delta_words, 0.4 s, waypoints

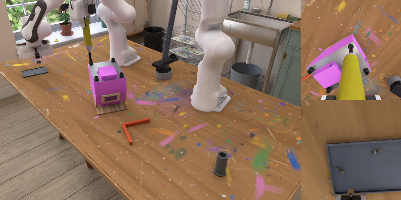R -703 671 1502, 3 100 -6, -90 0 -43, 2. L -298 339 1190, 1 100 0, 21 0 98, 34. Camera 735, 0 54 84, 100 0 0

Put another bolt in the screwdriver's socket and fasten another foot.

R right 50 up 40 near 68 tipnear 14 ccw 1 tipright 8 open 2 L down 3 tipaway 0 close 34
